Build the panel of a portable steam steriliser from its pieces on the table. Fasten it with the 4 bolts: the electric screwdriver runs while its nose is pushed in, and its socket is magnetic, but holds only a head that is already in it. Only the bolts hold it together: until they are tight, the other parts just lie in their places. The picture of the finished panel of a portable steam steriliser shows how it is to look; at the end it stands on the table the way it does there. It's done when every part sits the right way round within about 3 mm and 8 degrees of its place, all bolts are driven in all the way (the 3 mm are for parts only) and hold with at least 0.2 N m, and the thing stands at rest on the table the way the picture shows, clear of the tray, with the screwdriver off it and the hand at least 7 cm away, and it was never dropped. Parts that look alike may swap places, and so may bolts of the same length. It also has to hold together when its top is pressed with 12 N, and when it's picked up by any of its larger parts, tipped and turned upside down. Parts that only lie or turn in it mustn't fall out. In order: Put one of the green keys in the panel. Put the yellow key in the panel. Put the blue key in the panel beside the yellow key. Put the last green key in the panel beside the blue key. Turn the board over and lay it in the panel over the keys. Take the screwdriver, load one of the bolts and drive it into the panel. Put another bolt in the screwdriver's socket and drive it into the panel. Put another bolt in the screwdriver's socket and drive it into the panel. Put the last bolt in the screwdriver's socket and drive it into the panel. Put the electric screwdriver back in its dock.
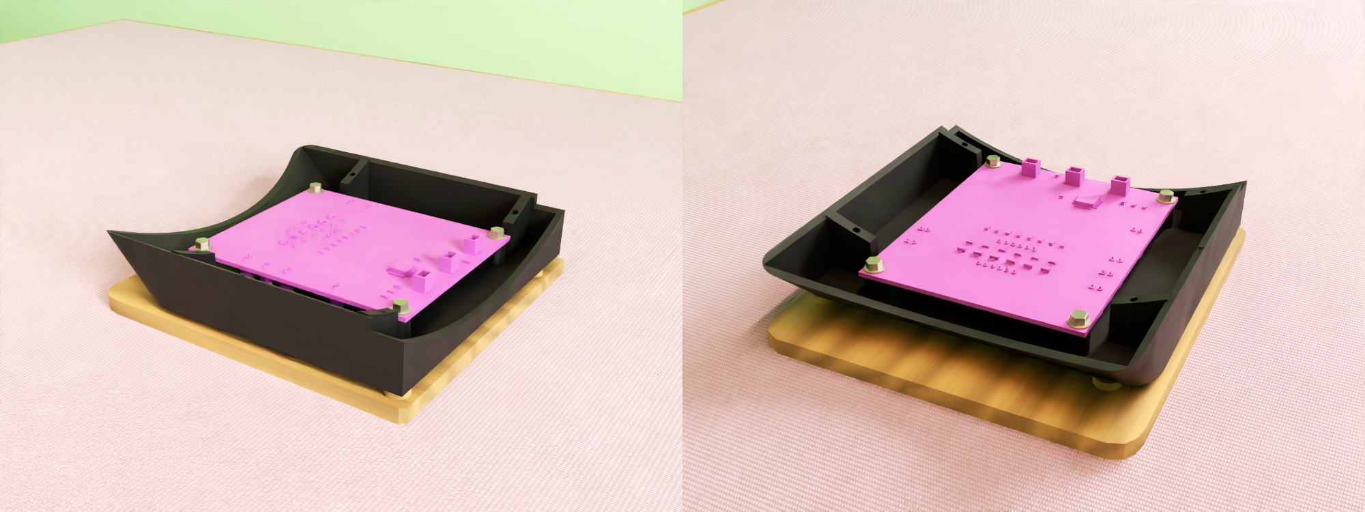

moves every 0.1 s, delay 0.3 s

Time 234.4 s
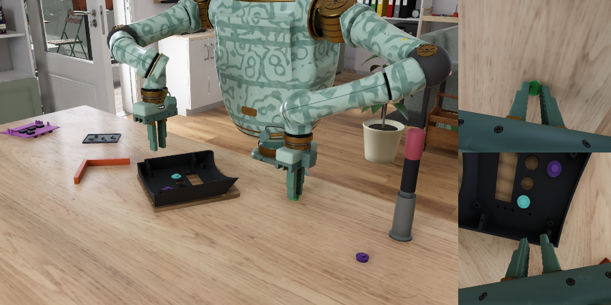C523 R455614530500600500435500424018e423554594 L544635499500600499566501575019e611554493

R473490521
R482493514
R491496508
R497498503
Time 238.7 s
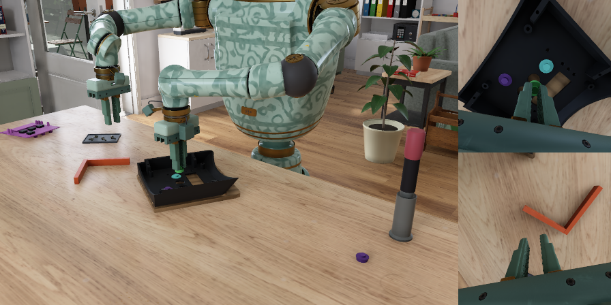C523 R420606557500600500434500425018e408545627 L472624514500600499566500575011e541559495

hold
hold
hold
hold
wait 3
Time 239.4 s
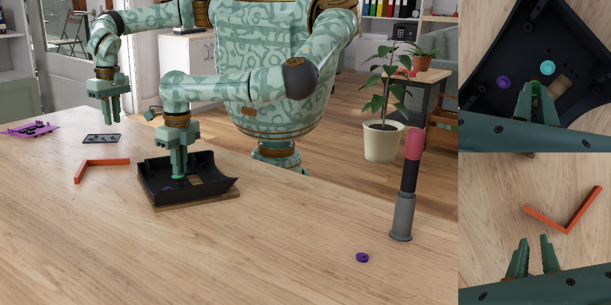C523 R420606557500600500434500425018e408545627 L472626513500600499566501575011e541561496

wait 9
L500502501
L500504500
L500506500
L500508500
L501508500
L501507500
L501505500
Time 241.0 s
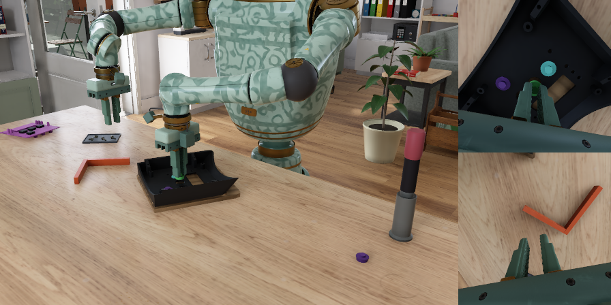C523 R420606557500600500434500425018e408545627 L472628513500600499566501575011e541562496

L501505501
hold
L500501501
hold
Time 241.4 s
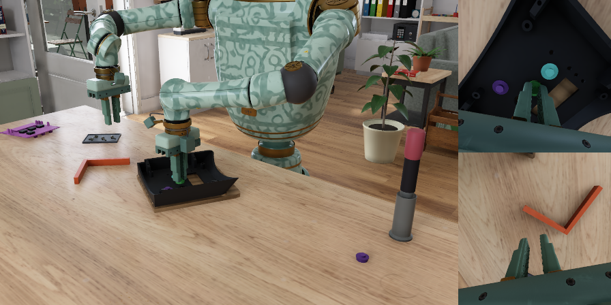C523 R420606557500600500434500425018e408545627 L472631513500600499566501575011e541564497

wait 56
L500500501
L500498501500500500514
L500498501500500500508
hold
